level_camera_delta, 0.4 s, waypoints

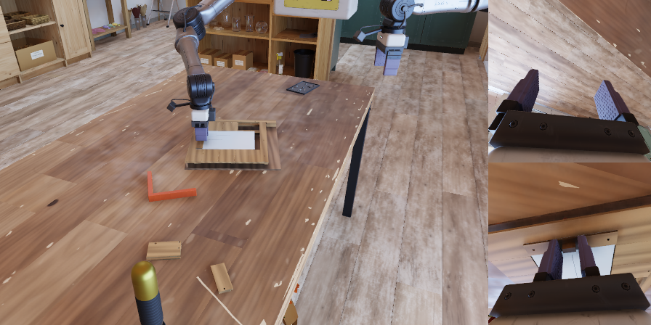R -143 601 1194, -1 100 0, 1 0 100, 26. L 429 360 1177, 0 100 0, 1 0 100, 85. Base. Camera 650, 0 51 86, 100 0 0

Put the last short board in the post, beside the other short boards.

R507470497500503500540 L500500500
